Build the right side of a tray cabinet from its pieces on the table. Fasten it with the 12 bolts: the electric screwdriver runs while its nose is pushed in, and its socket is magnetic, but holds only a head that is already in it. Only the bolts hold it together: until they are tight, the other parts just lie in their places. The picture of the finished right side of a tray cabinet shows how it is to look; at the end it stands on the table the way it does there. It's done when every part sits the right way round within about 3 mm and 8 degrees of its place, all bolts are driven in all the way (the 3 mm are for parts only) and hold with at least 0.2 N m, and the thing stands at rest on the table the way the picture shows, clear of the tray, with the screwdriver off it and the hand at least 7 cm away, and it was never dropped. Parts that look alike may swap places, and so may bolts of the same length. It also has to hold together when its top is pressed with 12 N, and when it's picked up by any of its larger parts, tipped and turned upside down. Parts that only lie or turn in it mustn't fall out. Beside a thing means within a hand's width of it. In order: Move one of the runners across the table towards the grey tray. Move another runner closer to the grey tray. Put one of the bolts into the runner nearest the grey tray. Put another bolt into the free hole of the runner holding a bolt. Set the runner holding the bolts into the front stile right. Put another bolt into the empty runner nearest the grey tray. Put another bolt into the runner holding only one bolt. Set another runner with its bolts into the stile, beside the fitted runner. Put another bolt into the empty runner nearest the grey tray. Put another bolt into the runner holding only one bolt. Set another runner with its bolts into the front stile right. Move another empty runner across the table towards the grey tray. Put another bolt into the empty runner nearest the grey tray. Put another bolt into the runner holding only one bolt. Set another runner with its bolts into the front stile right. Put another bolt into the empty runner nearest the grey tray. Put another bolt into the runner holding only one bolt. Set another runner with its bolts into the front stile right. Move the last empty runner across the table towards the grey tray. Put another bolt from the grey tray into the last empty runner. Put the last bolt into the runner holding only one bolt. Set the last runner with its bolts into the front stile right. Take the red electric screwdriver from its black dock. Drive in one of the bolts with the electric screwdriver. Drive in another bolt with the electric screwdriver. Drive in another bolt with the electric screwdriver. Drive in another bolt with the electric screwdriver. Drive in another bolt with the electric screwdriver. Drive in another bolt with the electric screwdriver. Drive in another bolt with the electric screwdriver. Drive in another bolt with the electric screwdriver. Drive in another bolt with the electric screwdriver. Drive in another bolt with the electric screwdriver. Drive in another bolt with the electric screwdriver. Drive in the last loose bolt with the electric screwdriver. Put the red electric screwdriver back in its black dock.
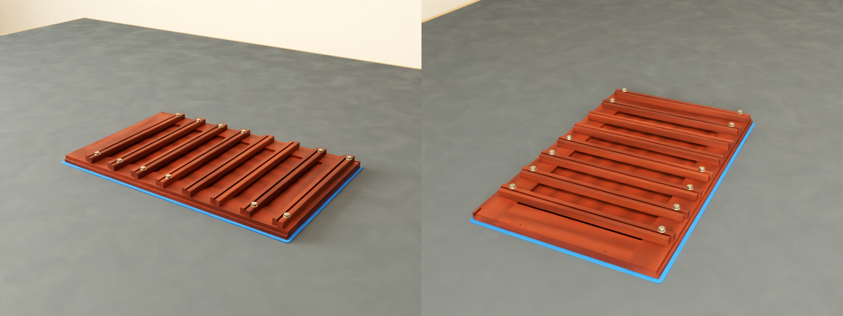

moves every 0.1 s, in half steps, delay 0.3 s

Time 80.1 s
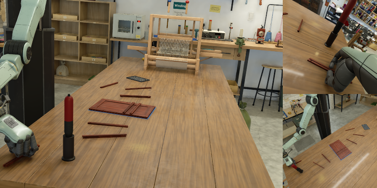C516 R406645513506599513594499465000t522543628i525569630m508554576r486552568e373567596

hold
R500498500
R501486501
R503472503
R511464520500496500500
R522460543501490499500
R532464563503486500500
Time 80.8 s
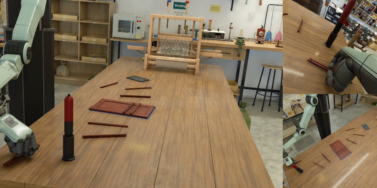C516 R406644513506599513594499465000t522543628i525569630m508554576r486552568e373568596

R542470576501484501500
R546480586500480500500
R547488590501478499500
R546494592504478499500
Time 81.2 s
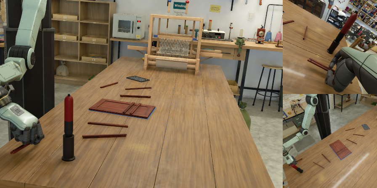C516 R411635524504599513596499472000t522543628i525569630m508554576r486552568e376578608

R547496590504478499500
R547498590503478500500
R546500592503478500500
R546502594503478500500
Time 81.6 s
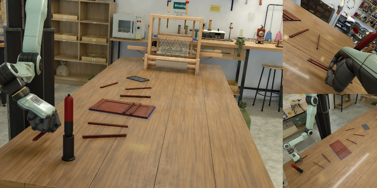C516 R419632541503599513599499486000t522543628i525569630m508554576r486552568e379585619

R544502593503476500500
R543502594503476500500
R542502593501476499500
R542502593501476499500
